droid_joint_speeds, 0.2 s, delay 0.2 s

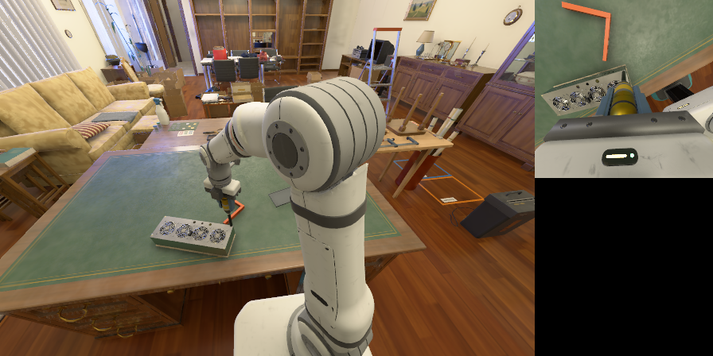R joints -32 13 114 0 53 -121, 439 235 205, 0 1 -100, -47 -88 -1, 32. Torso joints 430. Base. Camera 7 140 709, 74 -9 -66, -12 -99 0

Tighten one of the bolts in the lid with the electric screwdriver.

[-0.01, 0.01, -0.01, 0.00, 0.00, 0.01, 1.00, 0.000, 0.000, 0.000, 0.00]
